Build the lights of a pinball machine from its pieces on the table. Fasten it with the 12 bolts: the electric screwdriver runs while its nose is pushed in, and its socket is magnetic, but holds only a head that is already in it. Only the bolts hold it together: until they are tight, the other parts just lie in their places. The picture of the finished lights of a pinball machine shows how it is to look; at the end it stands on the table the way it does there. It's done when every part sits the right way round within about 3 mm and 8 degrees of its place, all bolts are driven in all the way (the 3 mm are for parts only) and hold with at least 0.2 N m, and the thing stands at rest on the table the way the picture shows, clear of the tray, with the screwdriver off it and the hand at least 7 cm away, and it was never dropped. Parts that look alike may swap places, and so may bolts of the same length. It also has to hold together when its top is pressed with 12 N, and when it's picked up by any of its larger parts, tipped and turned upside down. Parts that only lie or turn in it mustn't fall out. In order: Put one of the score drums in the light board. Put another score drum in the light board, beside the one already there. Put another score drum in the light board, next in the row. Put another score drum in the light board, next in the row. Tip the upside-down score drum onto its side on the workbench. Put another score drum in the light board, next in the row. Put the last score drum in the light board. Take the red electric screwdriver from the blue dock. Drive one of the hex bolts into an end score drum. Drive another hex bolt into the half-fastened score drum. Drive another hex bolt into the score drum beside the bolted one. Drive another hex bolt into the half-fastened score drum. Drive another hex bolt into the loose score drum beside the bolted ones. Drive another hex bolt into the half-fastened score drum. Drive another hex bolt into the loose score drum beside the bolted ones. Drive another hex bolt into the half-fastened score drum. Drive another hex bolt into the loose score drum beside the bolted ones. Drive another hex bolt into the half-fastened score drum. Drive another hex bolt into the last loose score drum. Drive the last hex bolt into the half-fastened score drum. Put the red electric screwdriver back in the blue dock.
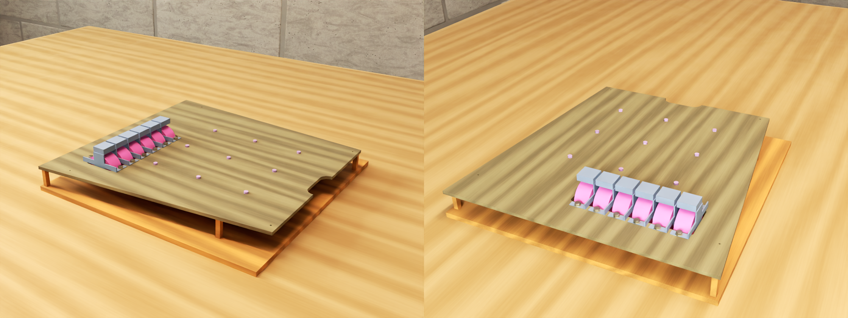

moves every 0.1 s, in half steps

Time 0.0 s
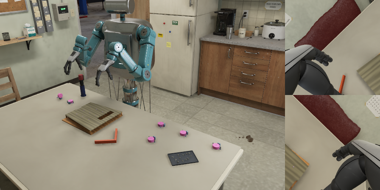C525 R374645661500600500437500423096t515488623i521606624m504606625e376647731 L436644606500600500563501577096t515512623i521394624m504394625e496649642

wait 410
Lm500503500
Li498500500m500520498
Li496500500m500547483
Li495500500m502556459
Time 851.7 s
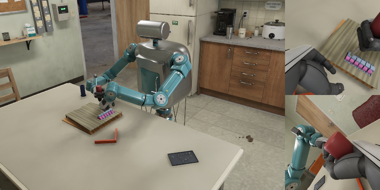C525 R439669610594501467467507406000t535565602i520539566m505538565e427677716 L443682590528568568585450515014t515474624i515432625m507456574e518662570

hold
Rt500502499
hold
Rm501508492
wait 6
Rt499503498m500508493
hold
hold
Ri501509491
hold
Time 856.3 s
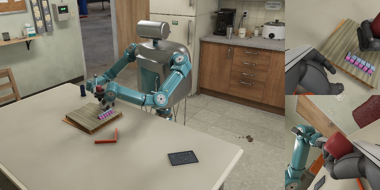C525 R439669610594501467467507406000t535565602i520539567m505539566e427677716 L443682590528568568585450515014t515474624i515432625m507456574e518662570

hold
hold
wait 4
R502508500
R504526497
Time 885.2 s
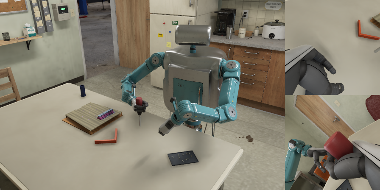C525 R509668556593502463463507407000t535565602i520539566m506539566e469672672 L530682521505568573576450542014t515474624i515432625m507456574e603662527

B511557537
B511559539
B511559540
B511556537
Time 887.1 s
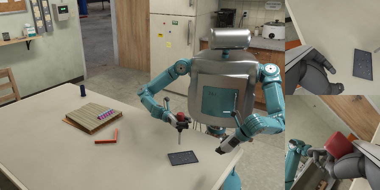C525 R559668516598502482482507402000t535565602i521539566m505539566e500672619 L586682485490568573566450556014t515474624i515432625m507456574e661662505

hold
hold
hold
hold
hold
Rm499508492
Ri501508491
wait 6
Rm501508492
hold
hold
Rt499502499
hold
Ri501508490
hold
hold
hold
Rm500508492
hold
hold
Rt499502498
hold
hold
Rm499508492
hold
hold
hold
Ri501509491
hold
Rm501508492
hold
Rt499502499
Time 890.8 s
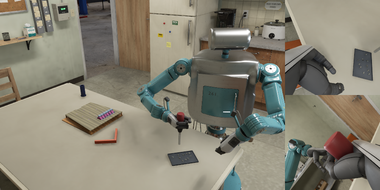C525 R559668516598502482482507402000t534565602i520539567m506539566e500673619 L586682485490568573566450556014t515474624i515432625m507456574e661662505

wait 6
Rt500503500
hold
hold
hold
Rt499503497
hold
hold
Ri501508490
hold
hold
hold
hold
Rm500508493
hold
hold
Ri502508490
hold
hold
hold
hold
hold
Rm499508492
Rt499502498
Ri501508490
Rm500508492
hold
hold
hold
hold
hold
Rm501508492
hold
hold
hold
hold
hold
Rm500508492
Rt500503499
hold
Ri501509491
hold
R500502500
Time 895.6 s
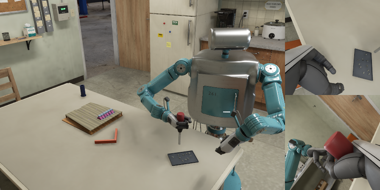C525 R559668516598502482482507402000t535565602i520539567m506539566e500673619 L586682485490568573566450556014t515474624i515432625m507456574e661662505

R502516498500506502500
R503536495500512502500
R505556491500516500500
R506568489500520500500t499502498
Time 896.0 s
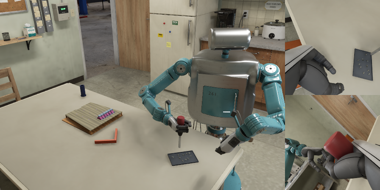C525 R560675514597501475475507403000t535565602i520539567m506539566e504676620 L586682485490568573566450556014t515474624i515432625m507456574e661662505

R505564491502516502500
R503550495500508502500
R500532498500504502500m499508492
R500518500
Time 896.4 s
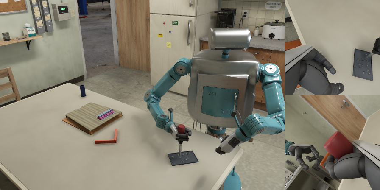C525 R560687513595501467467507406000t535565602i520539567m505539566e511683623 L586682485490568573566450556014t515474624i515432625m507456574e661662505

R500510500
R500508500m500508492
hold
hold
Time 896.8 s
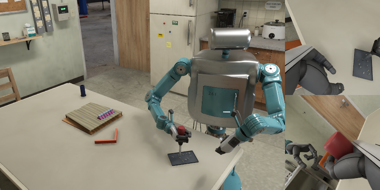C525 R560688513594502467467507406000t535565602i520539566m505539565e513684623 L586682485490568573566450556014t515474624i515432625m507456574e661662505

Ri501508490
hold
hold
Rm501508492
hold
hold
hold
hold
hold
hold
hold
hold
Rm500508492
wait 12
Ri502508491
hold
hold
Rm499508492
hold
hold
hold
hold
Ri501508491m500508492
hold
hold
Rm501508492
hold
hold
hold
hold
hold
hold
R500500500
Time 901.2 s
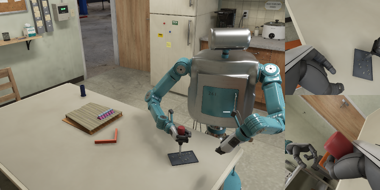C525 R560688513594502467467507406000t535565602i520539566m506539566e512684623 L586682485490568573566450556014t515474624i515432625m507456574e661662505

R500504500i501508491
R500510500
R500512500
R500510500t499503499
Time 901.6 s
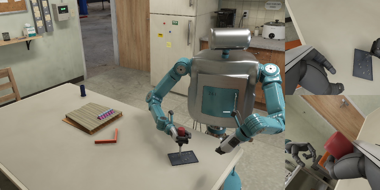C525 R560690513594502467467507406000t535565602i520539566m506539566e514685623 L586682485490568573566450556014t515474624i515432625m507456574e661662505

R500506500m500508492
hold
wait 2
Rm499508492
Ri500508491
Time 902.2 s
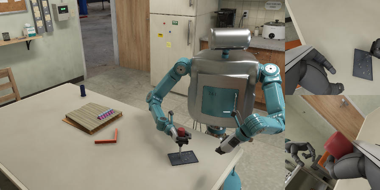C525 R560691513594502467467507406000t535565602i520539567m505539566e514685623 L586682485490568573566450556014t515474624i515432625m507456574e661662505

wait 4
Ri501508491m501508492
hold
Ri502508491
hold
hold
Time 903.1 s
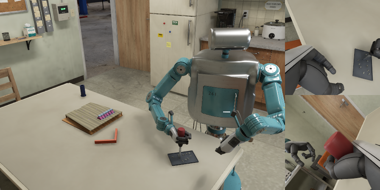C525 R560691513594502467467507406000t534565602i520539567m506539566e514685623 L586682485490568573566450556014t515474624i515432625m507456574e661662505

Rt499503498
hold
R498500498500490500500
R492502499500476500500
R488502500500468500500t499503497
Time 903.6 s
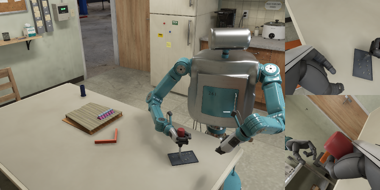C525 R560691513597502475475507403000t534565602i520539567m506539566e514685620 L586681485490568573566450556014t515474624i515432625m507456574e661662505

R486502502500464500500i501508490
R484502501500462500500
R482502499500462500500
R482502499500462500500
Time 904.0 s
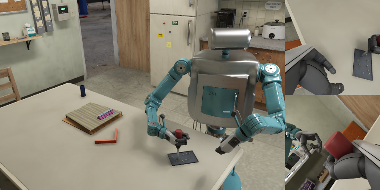C525 R557691514600502501501507400000t534566601i520539566m506539566e511684609 L586682485490568573566450556014t515474624i515432625m507456574e661662505

R482502499500462500500t499502499
R482502499500462500500
R480502499500464500500
R483502497500470500500m499508493
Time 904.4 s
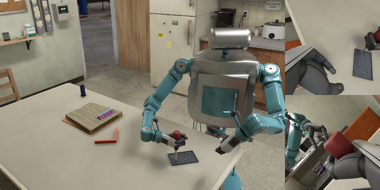C525 R553691515596502528528507404000t534566601i520539566m506539566e510681595 L586682485490568573566450556014t515474624i515432625m507456574e661662505

R487502494500480500500
R490500491500490500500t499502499
R492502489
R494502491
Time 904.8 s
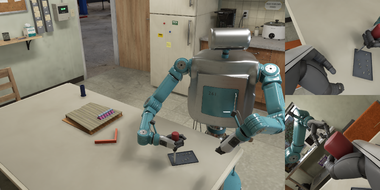C525 R550691514593502537537507407000t534565602i520539566m505539566e511679588 L586682485490568573566450556014t515474624i515432625m507456574e661662505

Rm500508492
hold
hold
hold
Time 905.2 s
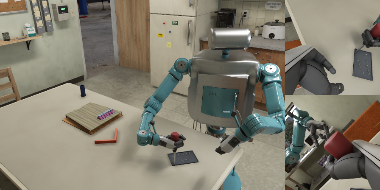C525 R550691514593502537537507407000t534565602i520539566m505539566e511679587 L586682485490568573566450556014t515474624i515432625m507456574e661662505

hold
hold
hold
Rm501508492
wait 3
Rt499501499
Rm500508492
hold
hold
Rt500502499
hold
hold
Rm499508492
hold
hold
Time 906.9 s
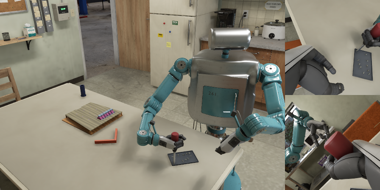C525 R550691514593502537537507407000t535565602i520539566m505539566e511679587 L586682485490568573566450556014t515474624i515432625m507456574e661662505

hold
hold
Ri501509491m500508492
hold
hold
hold
Rt499503499
hold
hold
hold
Rm501508492
hold
hold
Rt499502498
hold
Rm500508492
hold
hold
hold
hold
Rm499508492
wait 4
Ri501508490
Rm500508492
hold
Rt500502498
hold
hold
Rm501508492
hold
Rt499502499
hold
hold
Rt500502500
R500502498m500508492
R497502494
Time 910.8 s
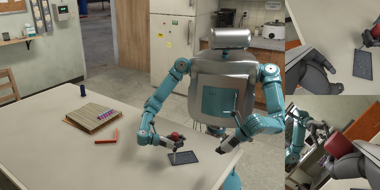C525 R550691513593502537537507407000t535565602i520539566m506539566e511679587 L586682485490568573566450556014t515474624i515432625m507456574e661662505

R495502493
R493502493
hold
Rt499503498m499508492
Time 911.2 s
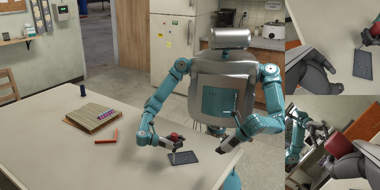C525 R549691512593502537537507407000t535565603i520539566m506539566e511678586 L586681485490568573566450556014t515474624i515432625m507456574e661662505

hold
R502500500
R502498502500500500500i502508491
R500496502
R503494506496498503500
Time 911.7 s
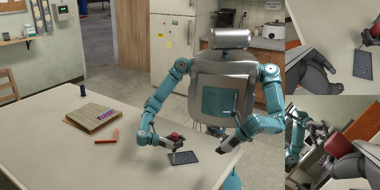C525 R549691513593502537537508407000t535565602i521539566m505539565e511679586 L586682485490568573566450555014t515474624i515432625m507456574e661662505

R510492512489496508500
R518500523480496516500t499503497e486498525
R523510531475494520500
R526520536471494523500i501508491
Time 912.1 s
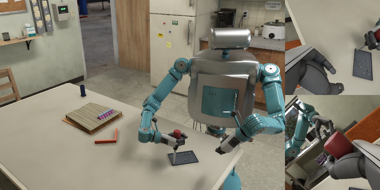C525 R553692517591516539539500408000t535566601i521539566m505539565e509678591 L586681485490568573566450555014t515474624i515432625m507456574e661662505

R526524534472494525500m501508492
R522528533472494525500
R519528531472492525500t499502499
R518530532472492525500
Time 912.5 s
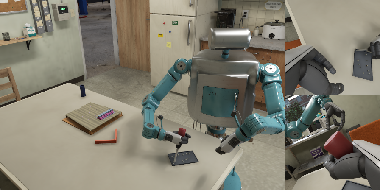C525 R558699524584540538545489411000t535566601i520539566m506539566e507680598 L586682485490568573566450555014t515474624i515432625m507456574e661662505

R517532530470494525500
R515536528470494525500
R513538526472494525500m500508492
R511540527472492525500
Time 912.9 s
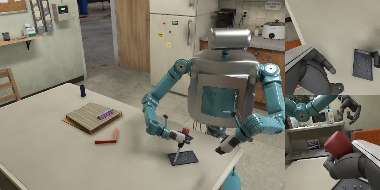C525 R561707530573561530552480417000t535566601i520539566m506539566e507680605 L586682485490568573566450555014t515474624i515432625m507456574e661662505

R508540525472492527500
R508540521472494525500
R505540517472494525500i501509491
R500538514475494522500
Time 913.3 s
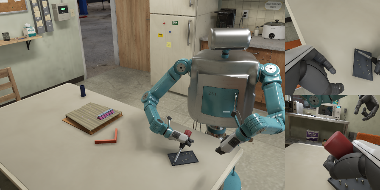C525 R562717534558579519560474425000t535566601i520539566m506539566e507681612 L586682485490568573566450555014t515474624i515432625m507456574e661662505

R499530508481496517500
R499520504488498510500t499501499m499508492
R498510500495498505500
R498504498
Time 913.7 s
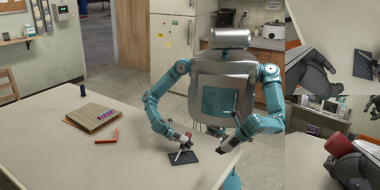C525 R561722535551585513564472429000t534565601i520539567m505539566e507681614 L586682485490568573566450556014t515474624i515432625m507456574e661662505

Rm500508492
hold
Rt500502500
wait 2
R500500500
hold
Rm501508492
Rt499502498
hold
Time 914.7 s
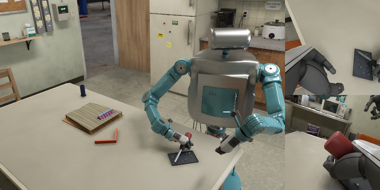C525 R561723535551585513564472429000t535565602i520539566m506539566e508681614 L586682485490568573566450556014t515474624i515432625m507456574e661662505

Rt499503498
hold
Ri501508490m500508492
hold
Rt499502498
hold
hold
hold
hold
hold
hold
Rm499508492
hold
hold
hold
hold
hold
Rt500502499m501508492
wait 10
Ri501508491m500508492
hold
hold
hold
hold
hold
hold
Rt499503499
hold
hold
Rm499508492
hold
hold
hold
hold
Rt499503498
Rm501508492
hold
hold
hold
hold
hold
hold
Rt499503497
hold
hold
hold
hold
hold
hold
Rt500502499
R498498500
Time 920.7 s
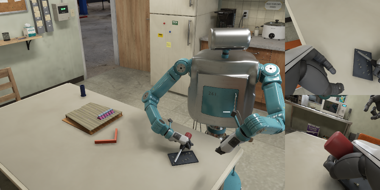C525 R561723535551585513564472429000t535566601i520539566m506539566e508681614 L586682485490568573566450556014t515474624i515432625m507456574e661662505

R492502503500496500500
R487504504498492500500i502508491
R487506504498492502500t499502499
R489504504500494502500
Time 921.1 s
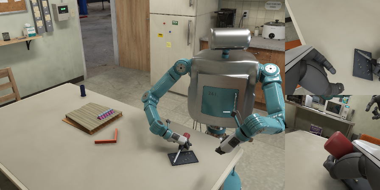C525 R559724536550585515568472432000t535565602i521539566m506539565e507681613 L586682485490568573566450556014t515474624i515432625m507456574e661662505

Rm499508493
R498500500500498500500
R500500500
Ri501508491
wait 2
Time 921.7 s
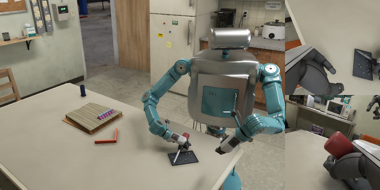C525 R558724536549586515569472433000t535565602i520539566m506539566e507681613 L586682485490568573566450556014t515474624i515432625m507456574e661662505

Rm501508492
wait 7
Ri501508491
hold
hold
hold
hold
hold
Rm500508492
Rt499501499
hold
hold
hold
R497500496
R497500494
R497498494t500502499
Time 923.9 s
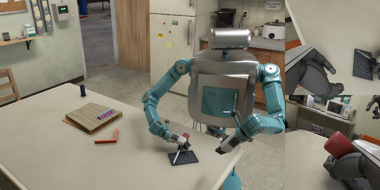C525 R558724536549586515569472433000t534565602i520539567m506539565e507681612 L586682485490568573566450556014t515474624i515432625m507456574e661662505

R499498494m499508493
hold
R497500496
hold
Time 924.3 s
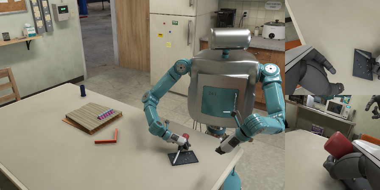C525 R557724535549586515569472433000t535565602i520539567m505539566e507681611 L586682485490568573566450556014t515474624i515432625m507456574e661662505

R497498496m500508492
hold
R500496498t499503499m501508492
hold
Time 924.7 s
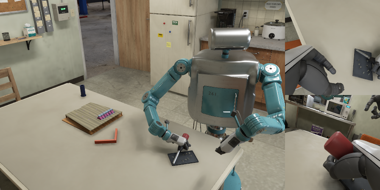C525 R557724534549586515569472433000t535565602i520539567m505539566e507681611 L586682485490568573566450556014t515474624i515432625m507456574e661662505

R500496500
R500496500
R498494500
R498496498
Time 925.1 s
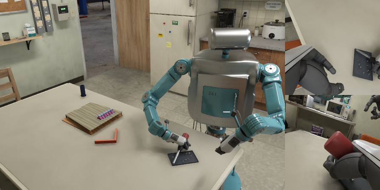C525 R557723534550585516569472433000t535565602i520539567m506539566e507681611 L586682485490568573566450556014t515474624i515432625m507456574e661662505

R500500498t499503498
hold
R500502498
hold
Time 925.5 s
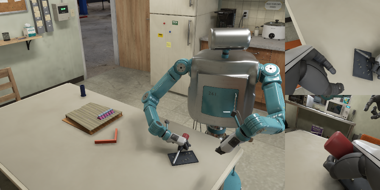C525 R557723534550585516569472433000t535565602i520539567m506539566e507681611 L586682485490568573566450556014t515474624i515432625m507456574e661662505

hold
Ri500508490
hold
Rt499503497
hold
Ri501508490
R498500498
hold
Rt500502499
hold
hold
Ri502508490m499508492
Rt499502499
hold
hold
Rm500508492
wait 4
Rm501508492
Ri501508491
hold
hold
Rt499501499
Rm500508492
hold
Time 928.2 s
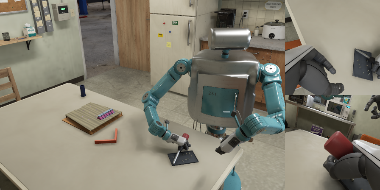C525 R557724534549586515569472433000t535565602i520539566m505539566e507681611 L586682485490568573566450556014t515474624i515432625m507456574e661662505

hold
hold
hold
Rt500502499
hold
Ri500508491m499508492
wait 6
Ri501508491m501508492
hold
hold
Ri502508491
hold
Rt499503499
R500498500
R503490504
R506476509502500500500e487488506
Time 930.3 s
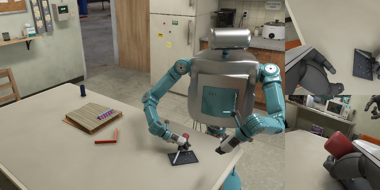C525 R558723535550585515569472433000t535565602i520539566m506539566e507681611 L586682485490568573566450555014t515474624i515432625m507456574e661662505

R515460504509504492500
R525448492515508483500
R530442483521512478500
R529438477523512478500
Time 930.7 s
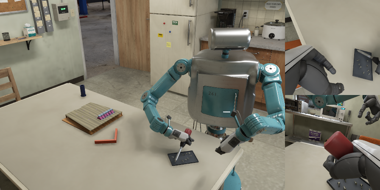C525 R562713534559578521562473426000t535565602i520539566m506539566e506680610 L586682485490568573566450555014t515474624i515432625m507456574e661662505

R528438473524512476500t499503498i501508490m499508492
R528440471524514476500
R523442470524514476500
R519442468522514476500
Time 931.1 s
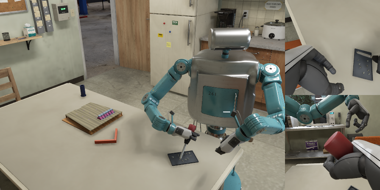C525 R569699528574561527550477416000t535565602i520539566m505539566e507681604 L586682485490568573566450556014t515474624i515432625m507456574e661662505

R515444467524514476500
R513446467524514476500
R510446466522514476500
R510448466522514476500m501508492
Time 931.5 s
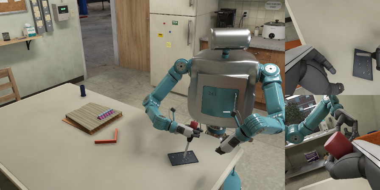C525 R572687521587541528537485408000t535565602i520539566m505539566e509681599 L586682485490568573566450556014t515474624i515432625m507456574e661662505

R508450462525514478500t499502497i501508491
R507452460525514478500
R507456458522514476500e505496479
R505458459522514476500
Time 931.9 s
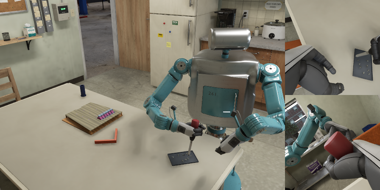C525 R574676512595519525526496404000t534566601i520539566m506539566e510681594 L586682485490568573566450556014t515474624i515432625m507456574e661662505

R502462463523514478500t499502499
R501468467521514480500
R501482480512508488500t499502500
R501492492
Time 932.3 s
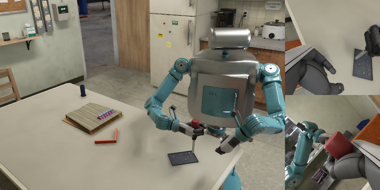C525 R574669505598502519518507402000t534565601i520539566m506539566e512681590 L586682485490568573566450555014t515474624i515432625m507456574e661662505

R500498500500502500500m500508492
hold
hold
hold
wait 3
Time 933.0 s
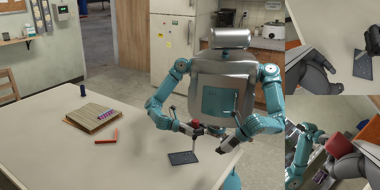C525 R574669505598502518518507402000t534565602i520539566m506539566e512681591 L586682485490568573566450555014t515474624i515432625m507456574e661662505

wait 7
Rt500503498
hold
hold
hold
hold
